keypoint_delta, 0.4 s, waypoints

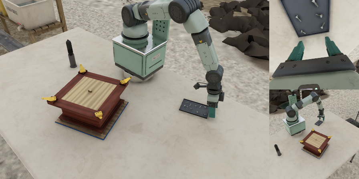R 407 794 779, 18 98 -9, 43 0 90, 68. Camera 1583, 0 64 77, 100 0 0

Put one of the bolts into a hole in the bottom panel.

R499510502500501500500500500
